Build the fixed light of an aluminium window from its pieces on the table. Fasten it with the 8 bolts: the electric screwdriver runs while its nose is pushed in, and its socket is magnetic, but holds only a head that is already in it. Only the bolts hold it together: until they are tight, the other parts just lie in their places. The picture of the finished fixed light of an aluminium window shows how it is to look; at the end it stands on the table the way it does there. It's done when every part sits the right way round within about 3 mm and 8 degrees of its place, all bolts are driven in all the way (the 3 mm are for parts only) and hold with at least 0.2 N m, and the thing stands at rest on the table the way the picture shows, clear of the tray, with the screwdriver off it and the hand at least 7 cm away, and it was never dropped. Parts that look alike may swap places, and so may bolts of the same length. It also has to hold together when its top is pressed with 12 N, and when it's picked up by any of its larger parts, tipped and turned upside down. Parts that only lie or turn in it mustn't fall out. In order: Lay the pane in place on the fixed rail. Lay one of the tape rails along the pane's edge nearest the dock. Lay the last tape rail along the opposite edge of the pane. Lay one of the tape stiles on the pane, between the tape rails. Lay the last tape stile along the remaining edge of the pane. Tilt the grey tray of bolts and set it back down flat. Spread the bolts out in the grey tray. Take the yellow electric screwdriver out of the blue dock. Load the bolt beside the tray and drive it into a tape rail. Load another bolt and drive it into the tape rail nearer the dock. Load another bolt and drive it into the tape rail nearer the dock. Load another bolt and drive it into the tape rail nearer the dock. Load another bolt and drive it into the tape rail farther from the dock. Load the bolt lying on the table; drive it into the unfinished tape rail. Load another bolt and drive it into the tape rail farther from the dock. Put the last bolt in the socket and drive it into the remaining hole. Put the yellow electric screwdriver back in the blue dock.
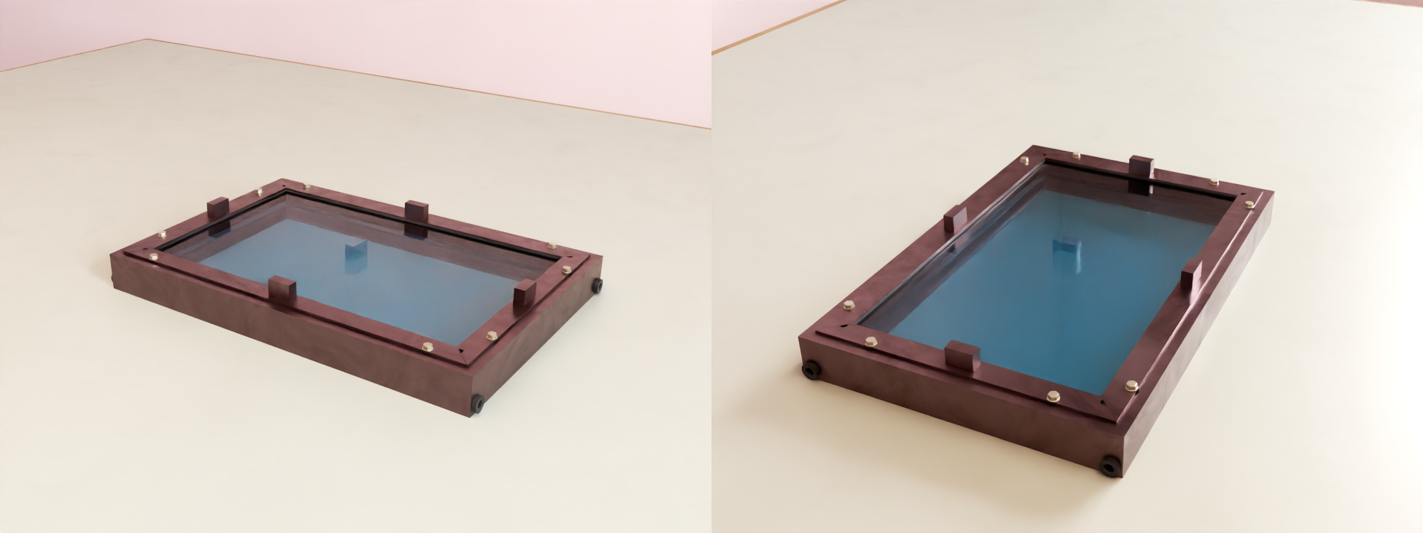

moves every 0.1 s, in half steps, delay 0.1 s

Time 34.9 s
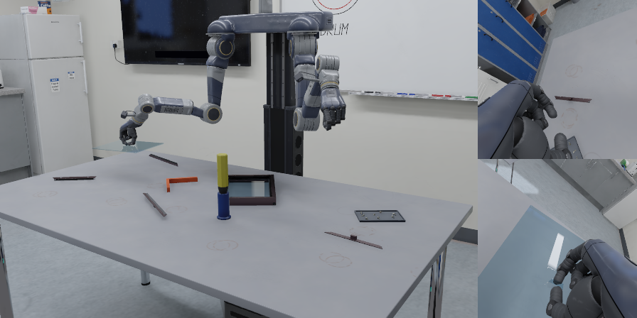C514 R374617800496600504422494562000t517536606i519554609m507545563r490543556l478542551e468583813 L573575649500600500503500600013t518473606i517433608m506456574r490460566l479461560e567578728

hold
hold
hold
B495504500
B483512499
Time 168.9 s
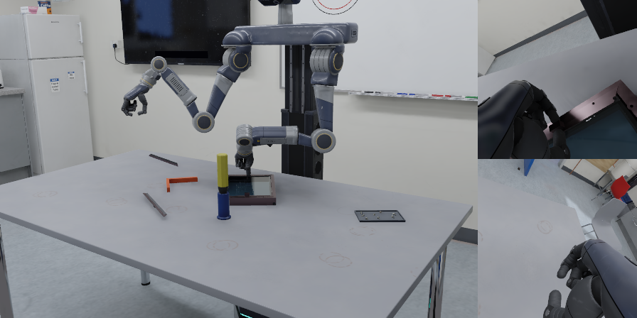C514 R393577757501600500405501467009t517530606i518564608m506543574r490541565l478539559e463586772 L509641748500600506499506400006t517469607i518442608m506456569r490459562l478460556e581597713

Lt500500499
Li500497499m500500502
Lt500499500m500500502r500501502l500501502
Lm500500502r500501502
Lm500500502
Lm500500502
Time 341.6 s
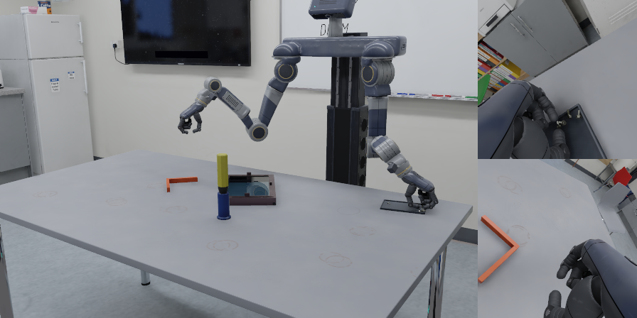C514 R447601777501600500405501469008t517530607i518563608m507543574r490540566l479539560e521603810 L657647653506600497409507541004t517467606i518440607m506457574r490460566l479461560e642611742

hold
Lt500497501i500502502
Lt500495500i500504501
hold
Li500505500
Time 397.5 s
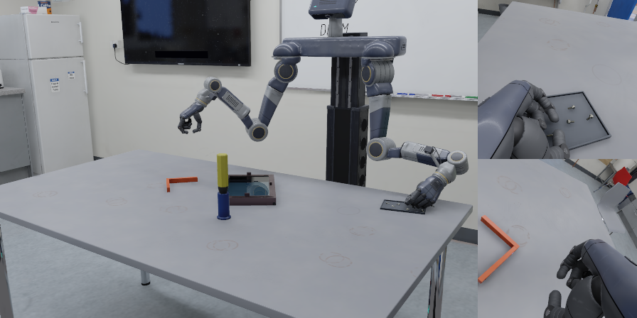C514 R447601777501600500405501469008t517530607i518563608m507543574r490540566l479539560e521603810 L647645664435570530542500591004t517467606i518441608m507455566r490458559l479459553e641610726

L503484500
L506480495499492493500
L511484491497482481500i500498500m500501503r500500502l500500502
L515490487498470470500m500501505
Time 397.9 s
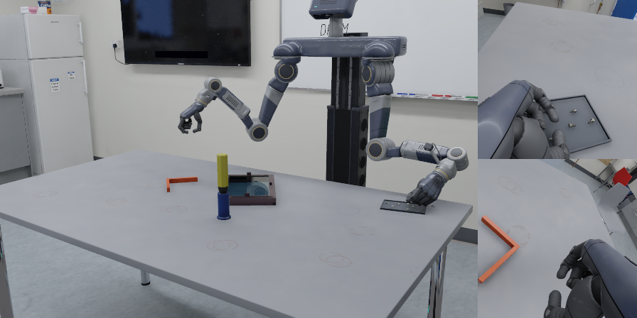C514 R448600777501600500405501469008t517530607i518563608m507543574r490540566l479539560e521603810 L648642663437573527538498592004t517467606i518441608m507455566r490458559l479459553e641610727

L520494480496462461500m500500506l501502503
L523496478494458455500m500500505r500500502l500502504
L525496476495456454500
L523496475495456454500r500500502
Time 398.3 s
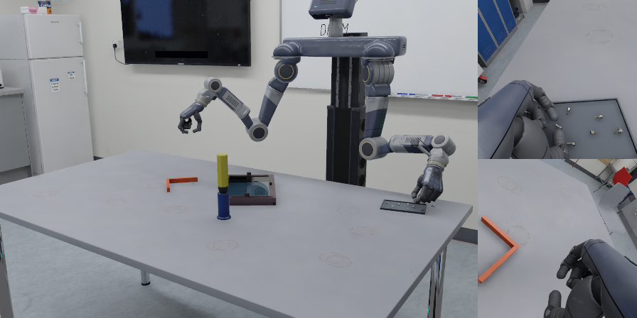C514 R447600777501600500405501469008t517530607i518563608m507543574r490540566l479539560e521603810 L653641658456589510509494599005t517467606i518439608m507456573r490459562l479461557e637611738

L523496475495458454500r499500502l500500502
L522498476494460455500
L519498476493462458500r500500502
L514496480494470468500r500501501
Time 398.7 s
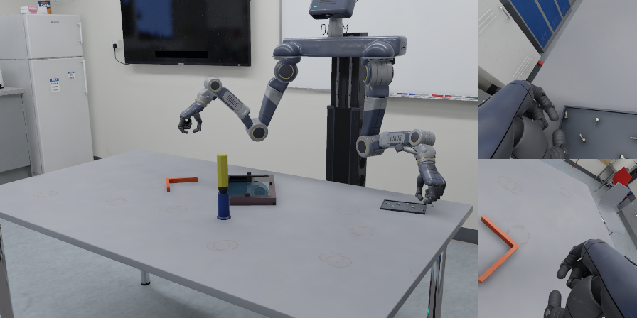C514 R447600777501600500405501469008t517530607i518563608m507543574r490540566l479539560e521603810 L659641651491600496473501596005t517467606i518439608m507456574r490459564l478461560e637611750

L510498487496480477500r500501501
L508500494498488486500r500501501
hold
L501500502500500500500
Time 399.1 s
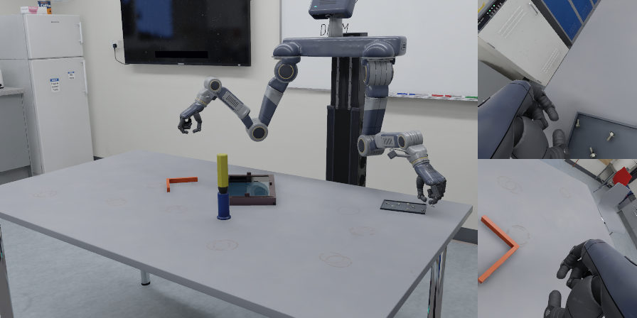C514 R447600777501600500405501469008t517530607i518563608m507543574r490540566l479539560e521603810 L661640649503600494463507593005t517467606i518439608m507456574r490460566l478461560e638611751

hold
hold
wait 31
L496506498500504500500
L488514495500510500500
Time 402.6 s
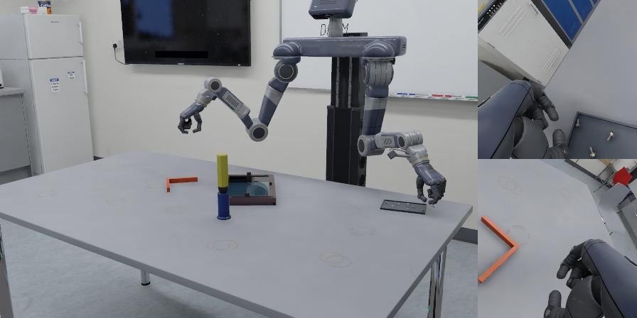C514 R447600777501600500405501469008t517530607i518563608m507543574r490540566l479539560e521603810 L661641649502600494464506593005t517467606i518439608m507456574r490460566l479461560e638611751

L482520494500514500500
L483520496501514502500
L490518498
L497516500
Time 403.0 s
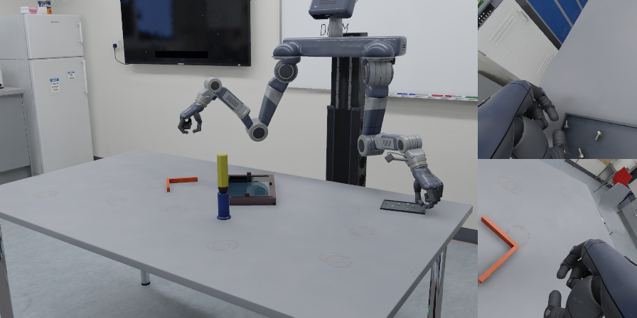C514 R447600777501600500405501469008t517530607i518563608m507543574r490540566l479539560e521603810 L657644648502600494472506596005t517467606i518439608m507456574r490460566l479461560e638611751

hold
L503502500
L503500500500502500500
hold
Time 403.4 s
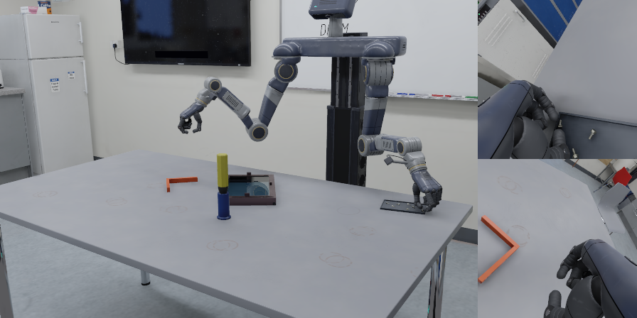C514 R447600777501600500405501469008t517530607i518563608m507543574r490540566l479539560e521603810 L657646647501600494473506596005t517467606i518439608m507456574r490460566l479461560e638611751

L501500502
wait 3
L501502502
L501504502497498500500
L501504502
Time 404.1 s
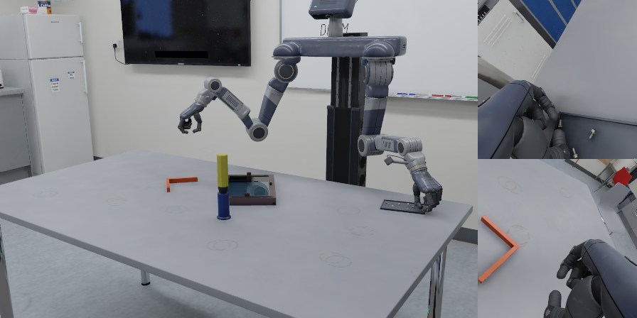C514 R447600777501600500405501469008t517530607i518563608m507543574r490540566l479539560e521603810 L657647647502600494474506596005t517467606i518439608m507456574r490460566l479461560e638611751

L500504500500500500500
hold
L501504502
L501504502
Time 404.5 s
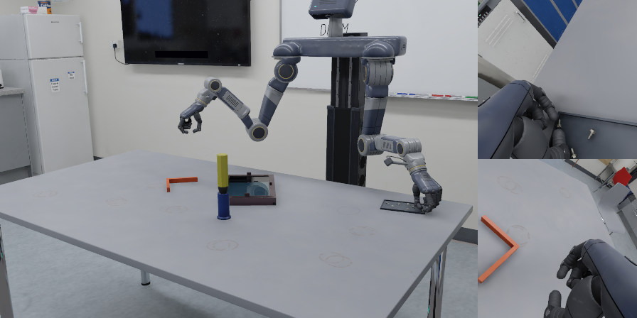C514 R447600777501600500405501469008t517530607i518563608m507543574r490540566l479539560e521603810 L657647647502600493473507596005t517467606i518439607m507456574r490460566l479461560e638611752

Li499500501
hold
Li499500502
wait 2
Lt500495501i500505501
Lt500495500
hold
Li500505500m499500501
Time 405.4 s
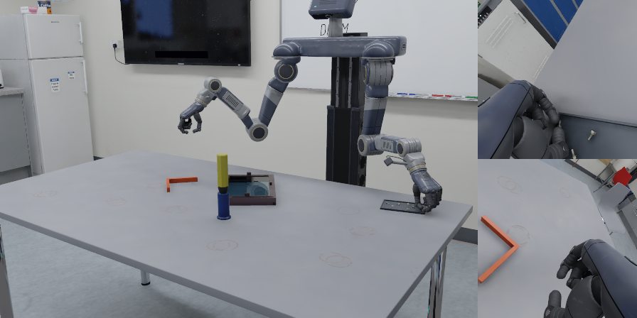C514 R447601777501600500405501469008t517530607i518563608m507543574r490540566l479539560e521603810 L657647647502600493473507596000t517463606i518443608m507456574r490460566l479461560e638611752

Li500505500
Lt500499500
Lt500502500i500499500
Lt501500499i500500499m500500498r500500498l500500498
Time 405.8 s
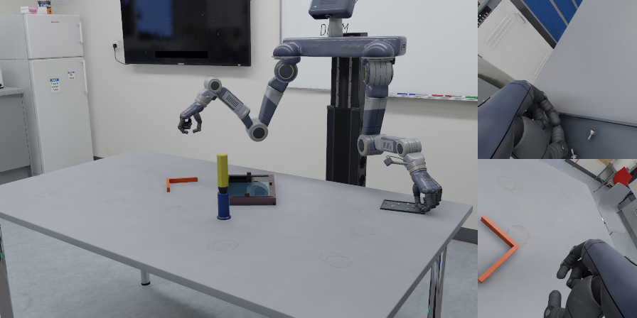C514 R447601777501600500405501469008t517530607i518563608m507543574r490540566l479539560e521603810 L657647647502600493473507596000t517463607i519447607m506457574r490460566l479461560e638611752

Lm500500497r500500497l501500497
Lt500498499i500502500
Li500502501m500500497r500500497l501499498
Lm500500497r500499498l500499498
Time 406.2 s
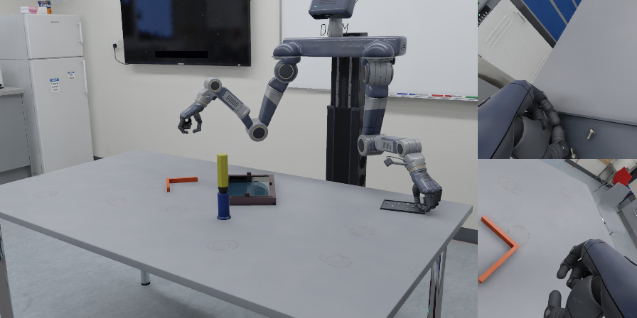C514 R447600777501600500405501469008t517530607i518563608m507543574r490540566l479539560e521603810 L657647647502600494473507596000t517464606i519448606m506457571r490460563l479461557e638611752

Lr500499498
Lt501498499
hold
hold
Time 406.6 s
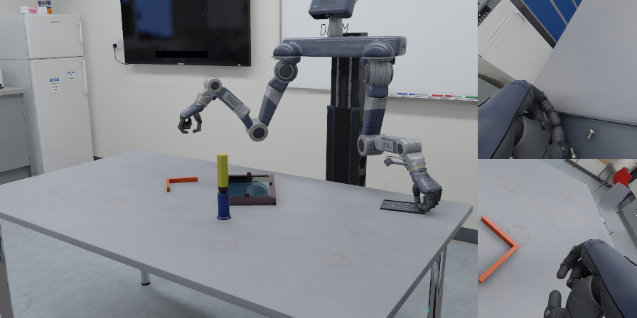C514 R447600777501600500405501469008t517530607i518563608m507543574r490540566l479539560e521603810 L657647647502600494473507596000t517464606i519448607m506457569r490459561l479460555e638611752

hold
L500504503500498500500
L500502506500496500500
L496502508500488500500
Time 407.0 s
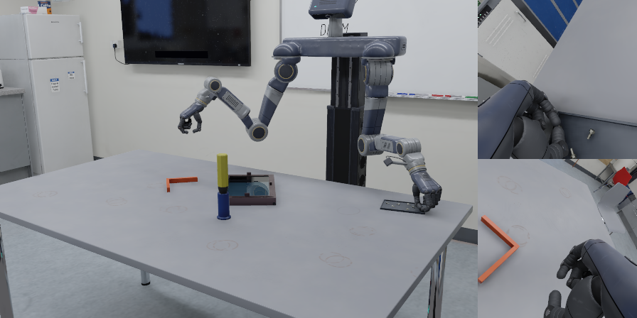C514 R447601777501600500405501469008t517530607i518563608m507543574r490540566l479539560e521603810 L657647647502600493472507596000t518464606i519448606m506457569r490459561l479460555e638611752

L495502510500480500500
L493504511501476502500
L493504511501472502500
L495502512500470500500
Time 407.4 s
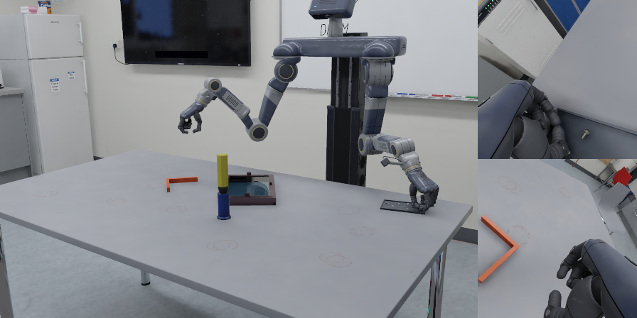C514 R447600777501600500405501469008t517530607i518563608m507543574r490540566l479539560e521603810 L655647650502600494456506589000t518463606i519448607m506457569r490459561l479460555e639610754

L495502512500472500500
L495504510500476500500
L496504508500482500500
L498504507502490499500t500498500i500501500
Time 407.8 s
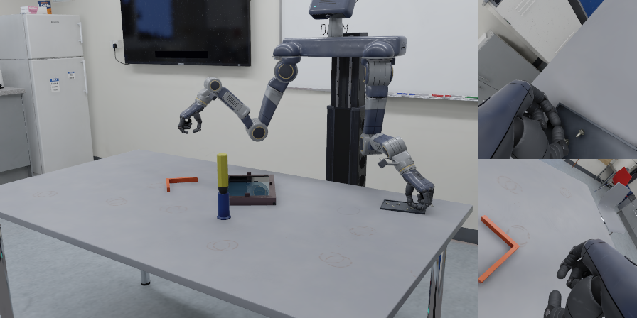C514 R447600777501600500405501469008t517530607i518563608m507543574r490540566l479539560e521603810 L654647651504600494442507581000t518463606i519448607m506457569r490459561l479460555e639610754

hold
L501504502501498502500
hold
hold
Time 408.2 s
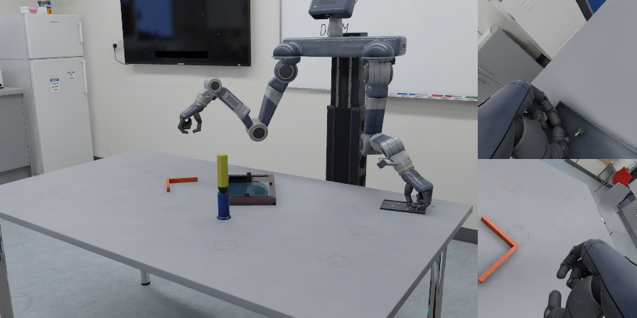C514 R447601777501600500405501469008t517530607i518563608m507543574r490540566l479539560e521603810 L654647652504600495439507579000t518463606i519448607m506457569r490459561l479460555e640610754

hold
Lt500499500
Lt500499500i500501500
Lt500501500i500499500
Lt500503500i500497500
Lt500505500i499495500
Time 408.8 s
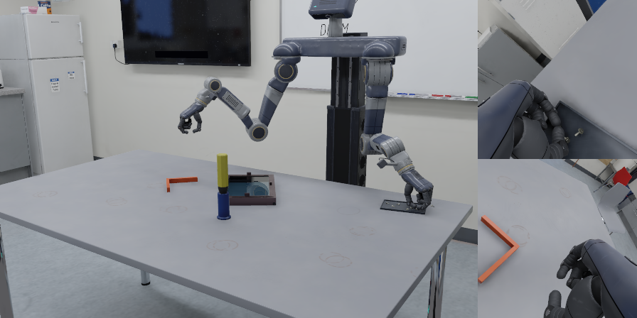C514 R447601777501600500405501469008t517530607i518563608m507543574r490540566l479539560e521603810 L654647652504600495439506579000t518464606i519448606m506457569r490459561l479460555e640610753

Lt500506502i499492501m500500501r500500501l500500501
Lt500506501i498491501m500500502r500500502l500500502
Lt500505501i499495501m500501503r500501503l500501503
Lt500502500m500501503r500501503
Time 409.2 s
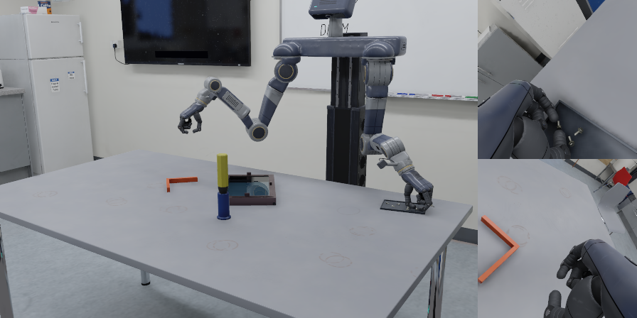C514 R447600777501600500405501469008t517530607i518563608m507543574r490540566l479539560e521603810 L654648652504600495439506579006t517469606i518439607m506457570r490459562l479460557e640610753

Lm500500502r500500502
Lm500499502r500500502l500500501
hold
Lt500500501m500499502
hold
Lt500499500
L501494502
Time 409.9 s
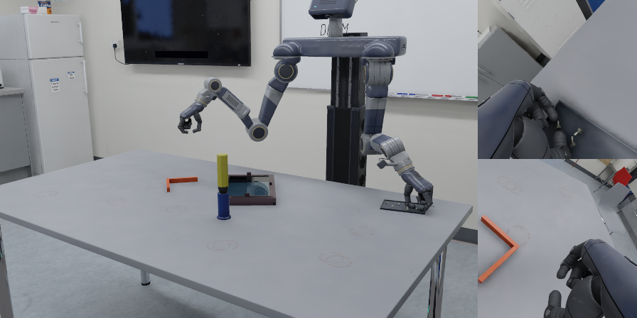C514 R447600777501600500405501469008t517530607i518563608m507543574r490540566l479539560e521603810 L654647652504600495439506579007t517469607i518438608m506456574r490460566l478461559e640610753

L503484500
L504470502500504500500t500499500
L508458504500512500500t500497499i500502499m500500498r500500499l501500499
L511450504502526499500m500500497r500500497l501500498
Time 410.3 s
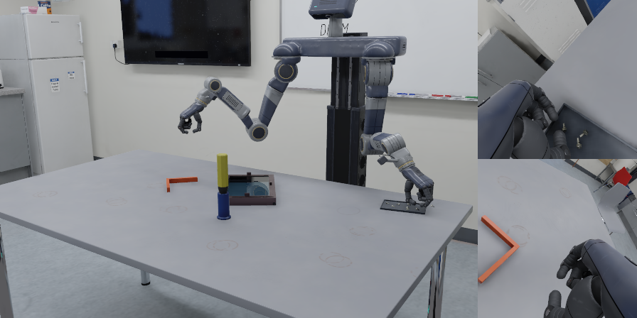C514 R447600777501600500405501469008t517530607i518563608m507543574r490540566l479539560e521603810 L654643652504600495441506580006t517469607i518438608m506456574r490460566l478461559e640610753

L511448504503542500500m500500497l501500497
L508448504504556502500i500501500m500500497r500500497
L510448502504560502500i500501500m500500497r500499498l500499498
L508448501503562500500i500501500r500499498
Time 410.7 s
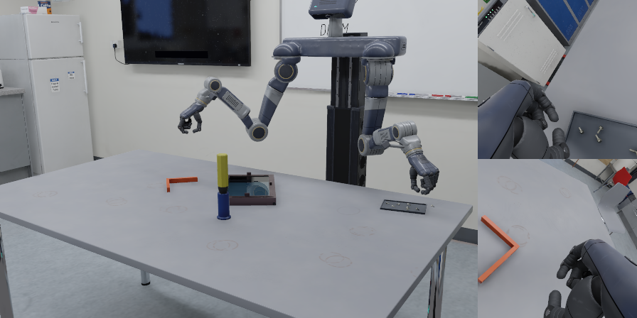C514 R447600777501600500405501469008t517530607i518563608m507543574r490540566l479539560e521603810 L656630653501600497476504597003t517466605i518440607m506456570r490460562l479461556e638611750

L507450499504562499500t500499500i500501500
L507452499506560500500i500501500
L507458502504556502500i500501500
L507466505503546500500t500499500i500501500
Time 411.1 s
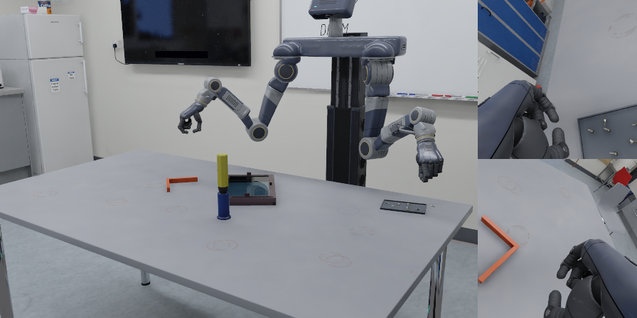C514 R447600777501600500405501469008t517530607i518563608m507543574r490540566l479539560e521603810 L657621653501600499516501599001t517465606i518441607m506456569r490459561l479460555e637611739

L505474503503532500500t500500501i500499501m500500506r500501505l500501504
L504484502503520500500
hold
hold
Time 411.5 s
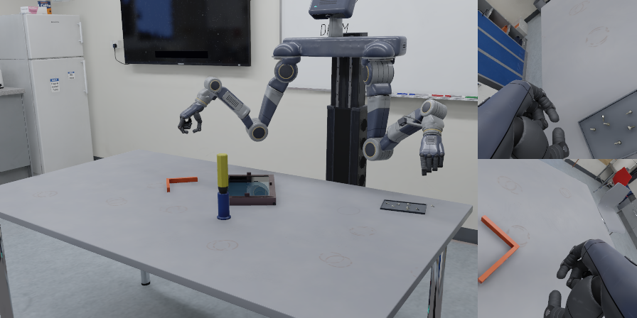C514 R447600777501600500405501469008t517530607i518563608m507543574r490540566l479539560e521603810 L658616653501600500537500593002t517465606i518441608m506457574r490460565l479461559e639610729

L501498502
hold
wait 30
L500498500
L496486493500496500500
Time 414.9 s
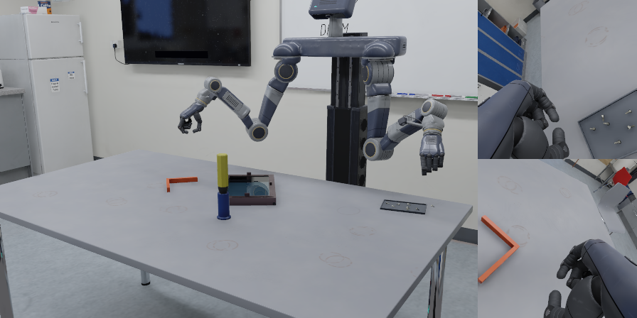C514 R447600777501600500405501469008t517530607i518563608m507543574r490540566l479539560e521603810 L658616653501600500537499593002t517465606i518441608m506457574r490460566l479461559e639610728

L493472485500492500500
L488452476498488501500
L481434469498484501500e510486447
L478426461500482500500
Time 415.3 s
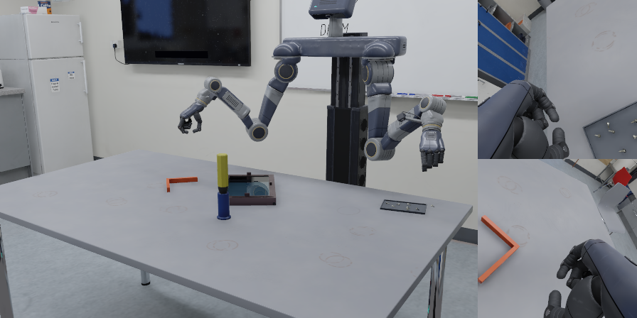C514 R447600777501600500405501469008t517530607i518563608m507543574r490540566l479539560e521603810 L656610650500600500531500595002t517465606i518441608m506457574r490460566l479461559e639609723

L477424457500480500500
L474420457500480500500
L474418460500480500500
L475424461500480500500
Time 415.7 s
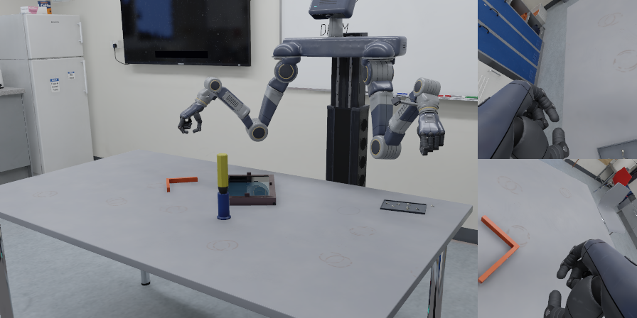C514 R447600777501600500405501469008t517530607i518563608m507543574r490540566l479539560e521603810 L651594641500600500517500599002t517465606i518441608m506457574r490460566l479461559e640603708

L477434467498482501500
L484450475498488501500
L491464484500492500500
L498482491
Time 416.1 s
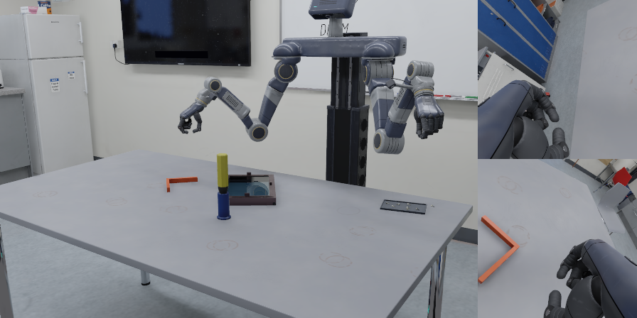C514 R447600777501600500405501469008t517530607i518563608m507543574r490540566l479539560e521603810 L646579633500600500504500600002t517465606i518441608m506457574r490460566l479461559e638594694

hold
L501500502
hold
hold
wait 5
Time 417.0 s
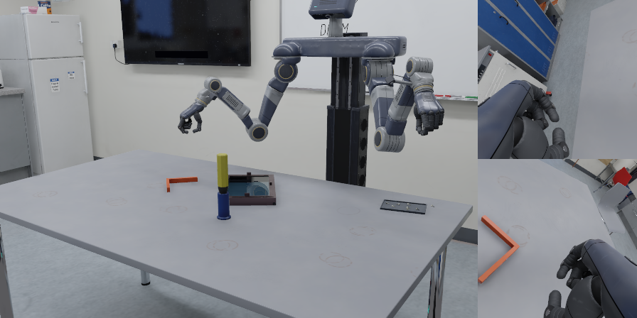C514 R447600777501600500405501469008t517530607i518563608m507543574r490540566l479539560e521603810 L645577632500600500502500600002t517465606i518441608m506457574r490460566l479461559e638593692

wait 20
R506498495496500498500
R514496480490498495500
R526494462484496490500
R535492449476494487500
R543490437470494483500
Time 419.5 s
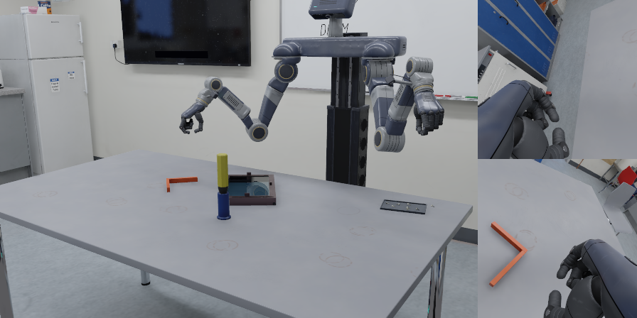C514 R451600772505600494406502467008t517530607i518563608m507543574r490540566l479539560e521603809 L645577632500600500502500600002t517465606i518441608m506457574r490460566l479461559e638593692

R547492429468494480500
R547494423465492480500
R548494420465492480500
R548494420465492480500
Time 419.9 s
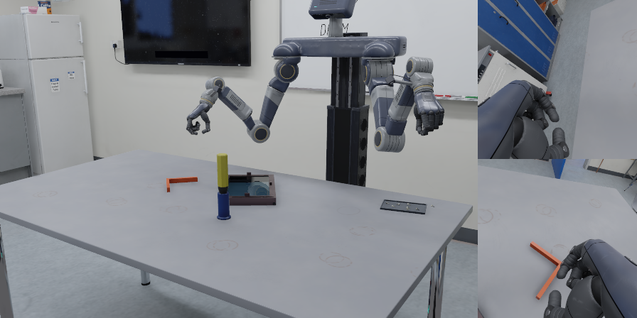C514 R461598756519594471408506461008t517530607i518563608m507543574r490540566l479539560e523605805 L645577632500600500502500600002t517465606i518441608m506457574r490460566l479461559e638593692

R549494422463492481500
R550494423465492480500
R547492423465492480500
R546492421465494480500
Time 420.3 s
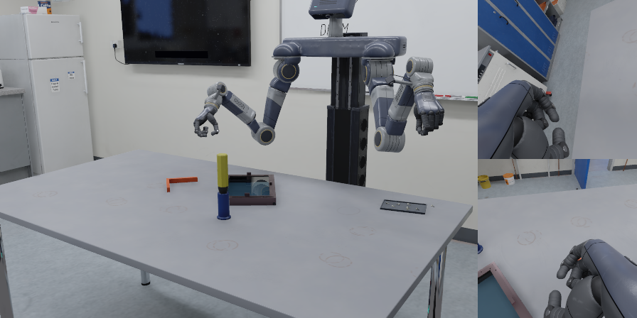C514 R473596735536577447412509453008t517530607i518563608m507543574r490540566l479539560e530607801 L645577632500600500502500600002t517465606i518441608m506457574r490460566l479461559e638593692

R549496422465494480500
R552498425465492480500
R552496425463492481500
R549496422463494481500
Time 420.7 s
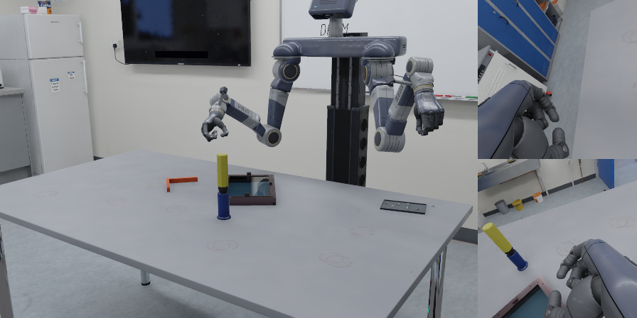C514 R483594719548557434416509446008t517530607i518563608m507543574r490540566l479539560e536609800 L645577632500600500502500600002t517465606i518441608m506457574r490460566l479461559e638593692

R548498420465494480500
R548498420465492480500
R549498419465492480500
R547496423466494482500
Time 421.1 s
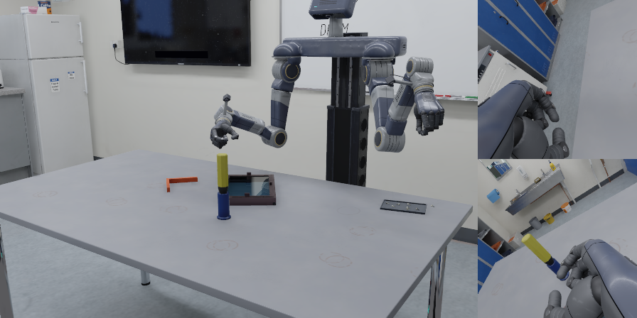C514 R494593701559530425421506439008t517530607i518563608m507543574r490540566l479539560e541610799 L645577632500600500502500600002t517465606i518441608m506457574r490460566l479461559e638593692

R543496430469494485500
R535498442474496488500e491498492
R526500460481498490500
R516500479489500493500
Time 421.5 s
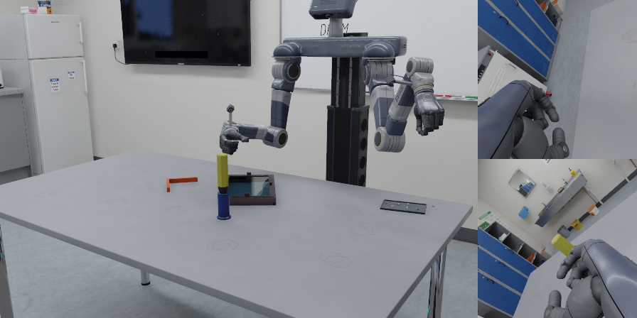C514 R504591684565503424424501435008t517530607i518563608m507543574r490540566l479539560e540610797 L645577631500600500502500600002t517465606i518441608m506457574r490460566l479461559e638593692

R509498492
hold
hold
hold
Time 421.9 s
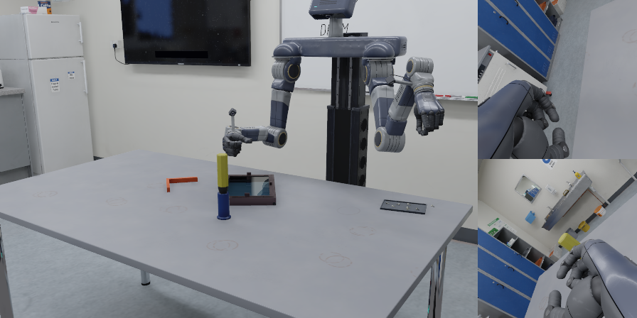C514 R506591682565500424424501435008t517530607i518563608m507543574r490540566l479539560e541610797 L645577632500600500502500600002t517465606i518441608m506457574r490460566l479461559e638593692

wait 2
Rt501499502i499503503m499500502
Rt501491511i499513513m499501516r500499505l500500502
Rt500476517i500529517m498518538r499505532l501499519
Rt499465514i501536511m498550547r496535553l498514541
Rt498469507i504525504m499559534r497564547l493548545
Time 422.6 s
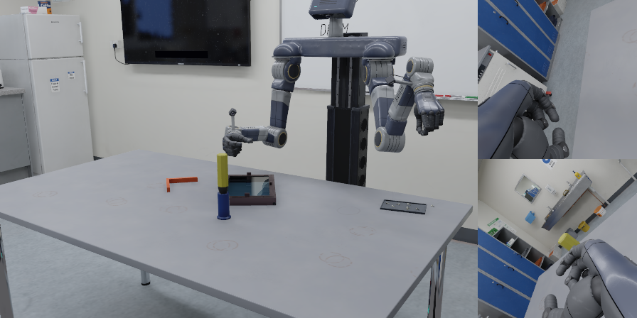C514 R506591682565500424424500435038t518515621i517585624m505550602r490539585l480537571e541610797 L645577632500600500502500600002t517465606i518441608m506457574r490460566l479461559e638593692

Rt499481500i504511500m500539513r498561524l492562525
Rt498491498i503505499m500520500r501532503l494547503
Rm500509499r501512498l500521494
Rr501505499l500510495
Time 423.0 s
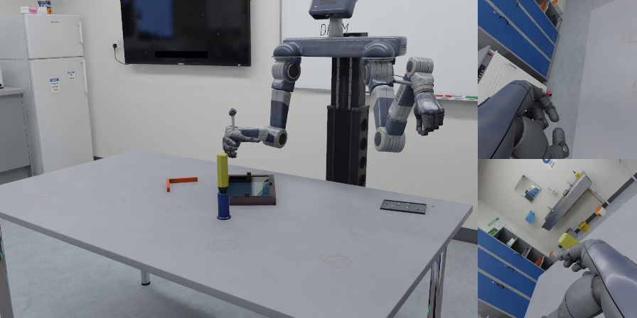C514 R506591682565500424424500435096t516490624i521604625m504600625r487602623l472595607e541610797 L645577632500600500502500600002t517465606i518441608m506457574r490460566l479461559e638593692

Rt500499500l501504498
R500498503r500502500l500504498
R493498501500504500500
R480496501497510500500
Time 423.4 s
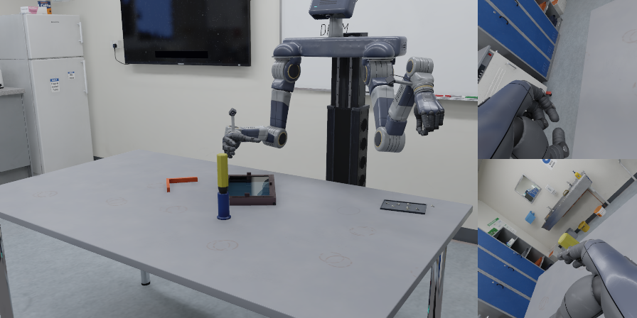C514 R506591682565500424424501435096t515487623i521604625m504607625r488607622l472603603e541610797 L645577632500600500502500600002t517465606i518441608m506457574r490460566l479461559e638593692

R466492500496518501500
R452490499494524500500
R439486502494532500500
R427484507493540498500
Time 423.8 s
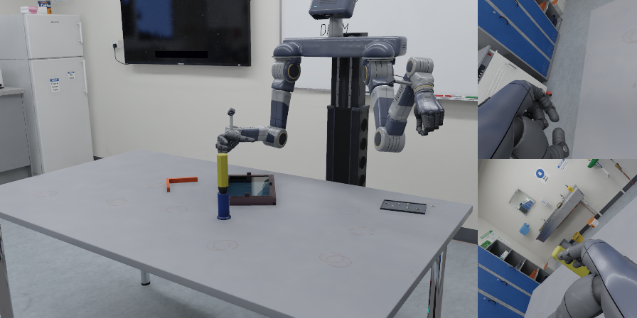C514 R498590681555498417417499445096t515488623i521604625m504607625r488607622l472605602e541610797 L645577632500600500502500600002t517465606i518441608m506457574r490460566l479461559e638593692

R416482516492546499500e497498503
R409482525490550501500
R402480536489554499500
R404482547489556499500
